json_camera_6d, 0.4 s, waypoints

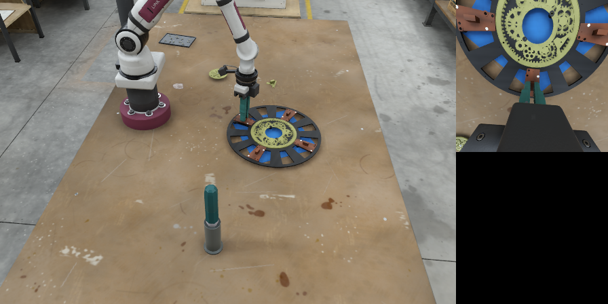R 55 -121 1243, -1 73 69, -53 58 -62, 7. Camera 1563, 0 -72 -69
{"arm": {"position": [0.055, -0.121, 1.243], "rotation": [0.849, 0.371, -0.376, -0.528, 0.578, -0.622], "gripper": 0.007}}

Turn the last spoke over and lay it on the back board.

{"arm": {"position": [0.055, -0.118, 1.246], "rotation": [0.852, 0.368, -0.372, -0.524, 0.583, -0.621], "gripper": 0.000}}
